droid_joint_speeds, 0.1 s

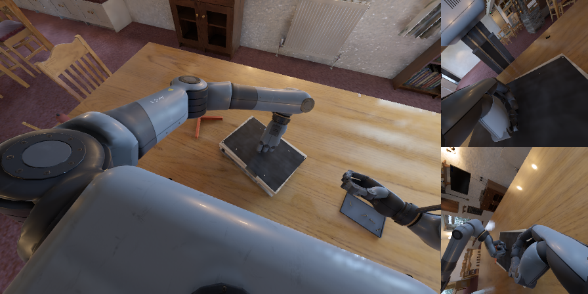R joints -32 39 24 120 116 -74 45, 363 -289 193, -8 100 5, 81 9 -58, 0, tips 18 40 108, 24 50 108, 6 44 72, -13 41 64. L joints 69 14 -75 68 105 -99 -121, 456 -41 72, -4 -3 -100, 99 -11 -3, 0, tips 15 -40 107, 25 -55 109, 6 -45 64, -14 -43 56. Torso joints 674. Base. Head 21 62. Camera 110 23 650, 44 17 -88, 36 -93 0

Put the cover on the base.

[0.01, 0.00, -0.01, -0.01, 0.00, 0.00, 0.00, 1.00, 0.000, 0.000, 0.000, 0.000, 0.000, 0.000, 0.000, 0.000, 0.000, 0.000, 0.000, 0.000, -0.02, 0.02, 0.01, 0.01, 0.01, 0.03, 0.04, 1.00, 0.000, 0.000, 0.000, 0.000, 0.000, 0.000, 0.000, 0.000, 0.000, 0.000, 0.000, 0.000, 0.000, 0.000, 0.000, 0.00, 0.00, 0.00]
